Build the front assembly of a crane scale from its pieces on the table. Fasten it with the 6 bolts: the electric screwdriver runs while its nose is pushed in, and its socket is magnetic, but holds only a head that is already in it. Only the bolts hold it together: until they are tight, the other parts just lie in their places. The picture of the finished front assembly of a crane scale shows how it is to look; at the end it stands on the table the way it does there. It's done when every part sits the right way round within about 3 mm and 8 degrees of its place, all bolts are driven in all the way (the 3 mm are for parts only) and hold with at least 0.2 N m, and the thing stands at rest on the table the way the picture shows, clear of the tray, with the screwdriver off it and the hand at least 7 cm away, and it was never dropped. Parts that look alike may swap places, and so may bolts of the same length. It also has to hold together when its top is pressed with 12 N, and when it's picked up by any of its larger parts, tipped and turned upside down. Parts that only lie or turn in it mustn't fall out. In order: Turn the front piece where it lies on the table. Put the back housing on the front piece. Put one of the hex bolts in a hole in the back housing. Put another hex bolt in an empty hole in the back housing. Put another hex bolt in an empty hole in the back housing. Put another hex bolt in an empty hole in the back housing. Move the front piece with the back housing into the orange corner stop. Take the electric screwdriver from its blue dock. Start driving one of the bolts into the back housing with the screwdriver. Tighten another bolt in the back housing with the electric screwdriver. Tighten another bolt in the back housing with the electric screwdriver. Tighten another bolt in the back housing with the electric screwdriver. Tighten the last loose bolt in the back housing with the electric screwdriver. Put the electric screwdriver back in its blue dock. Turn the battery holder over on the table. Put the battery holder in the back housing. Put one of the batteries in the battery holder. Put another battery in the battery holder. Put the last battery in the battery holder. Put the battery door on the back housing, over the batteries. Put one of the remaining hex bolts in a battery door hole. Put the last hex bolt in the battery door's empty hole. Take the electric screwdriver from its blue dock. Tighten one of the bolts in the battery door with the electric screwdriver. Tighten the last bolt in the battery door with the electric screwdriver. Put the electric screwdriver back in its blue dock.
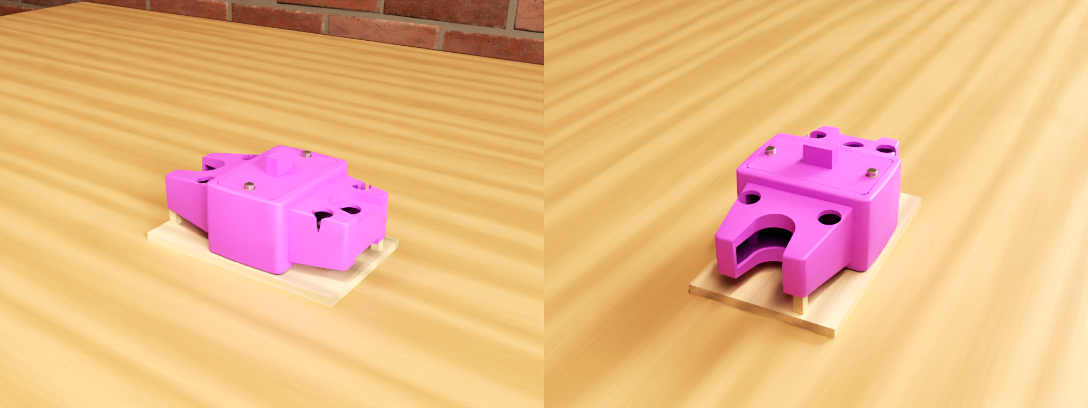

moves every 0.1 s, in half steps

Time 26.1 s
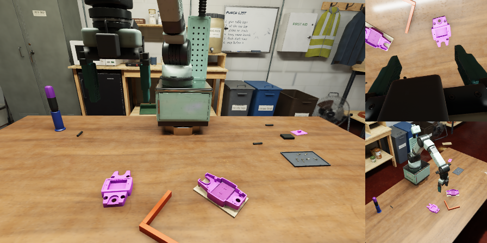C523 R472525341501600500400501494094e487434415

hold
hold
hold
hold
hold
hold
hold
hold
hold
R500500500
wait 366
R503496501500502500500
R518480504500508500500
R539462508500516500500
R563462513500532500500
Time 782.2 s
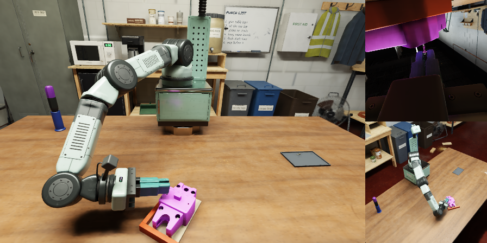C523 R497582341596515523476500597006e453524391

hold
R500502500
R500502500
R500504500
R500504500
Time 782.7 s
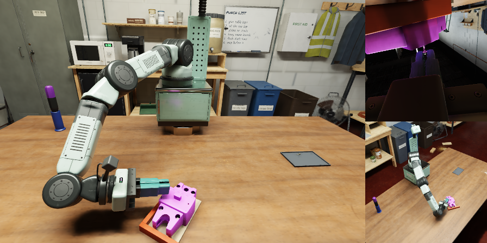C523 R497583341596515523476500597006e454525391

R498504501
R498506501
R498506501
R498506501
R500506500
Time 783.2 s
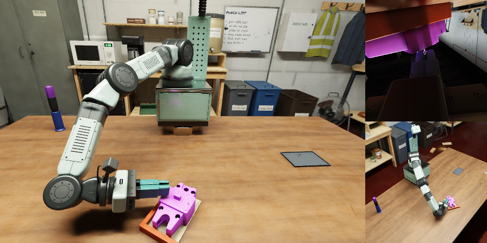C523 R497584341596514523476500597006e454526391

hold
hold
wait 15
R500500500500500500514
R500500500500500500506
hold
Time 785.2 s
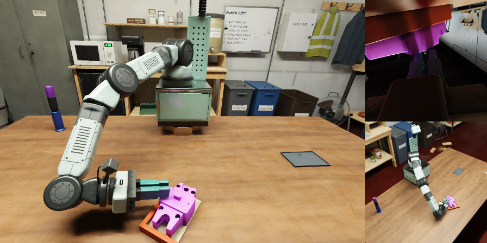C523 R497584341596515523476500597019e454527391

hold
hold
hold
hold
hold
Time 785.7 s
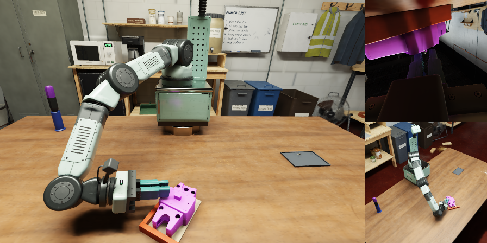C523 R497584341596515523476500597012e454527391

R500498500
R500490500
R497482497
R485472494
R470470493500500500514
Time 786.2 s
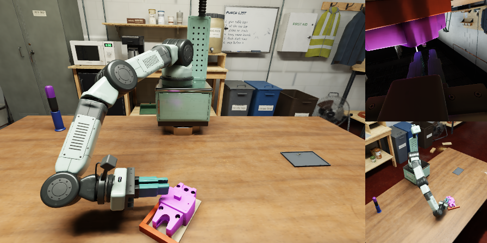C523 R496581340596515523476500597012e453524391

R456474489
R458484489
R477492493
R493498498
hold
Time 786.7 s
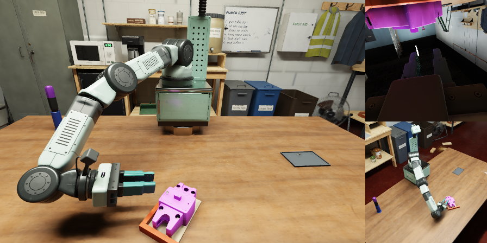C523 R488577338596515523476501597026e453526392

hold
hold
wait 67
R508494504500498500500
R525480513499496503500
R544470525498492507500
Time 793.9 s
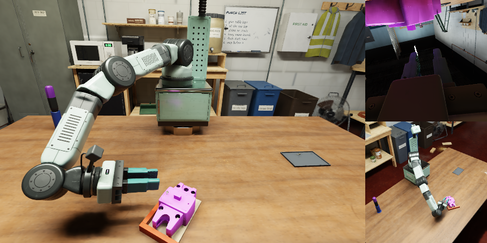C523 R492574340596516525475501597026e452522391

R567470537496484514500
R580482545496480518500
R584490550492476520500e523416488
R584496554490474520500
R583498552490474520500
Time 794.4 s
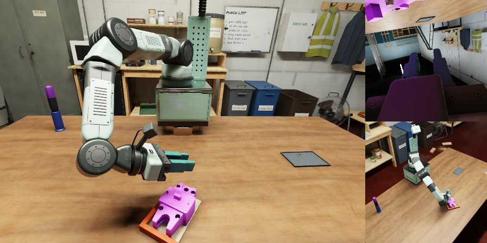C523 R511571352586531540458501591026e456498389

R585502552489472523500
R589508552487470523500
R589510550484470522500
R591510552482468523500
R591510550480468522500
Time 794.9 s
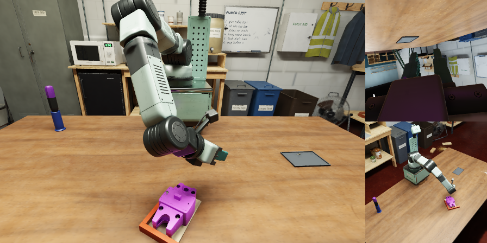C523 R537573367562555556433500574026e474482385

R585514545480468522500
R586514543477466520500
R583512540477466518500
R585510541476466516500
R586510543474466517500
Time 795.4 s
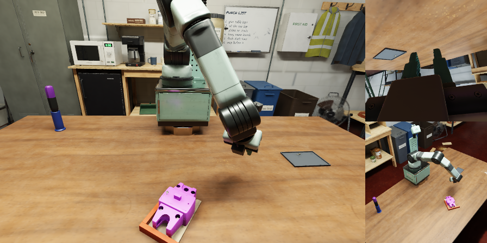C523 R559577379533575557413500550026e501472385

R584510542473466515500e598474522
R583514540472466511500
R582516538472468510500
R584518537471468508500
R584518537473468507500
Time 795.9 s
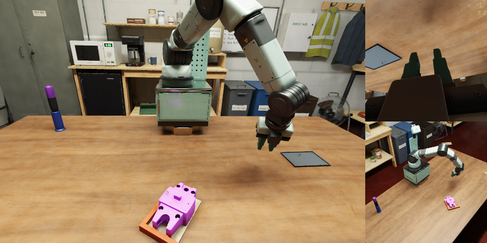C523 R581581389509590542402501521026e527467393

R586520537472468505500
R586520537472470503500
R587520540473470501500
R589520538475472500500
R590522535477474499500
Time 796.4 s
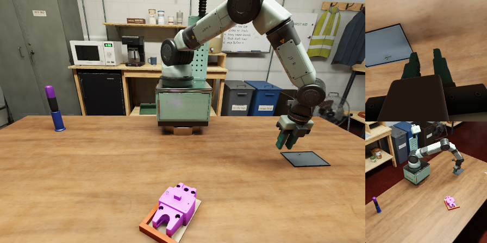C523 R604586400499598520400500494026e552468407

R590524535476474498500
R587530538478476497500
R577532535482480496500
R566532528486484496500
R549530520489488497500
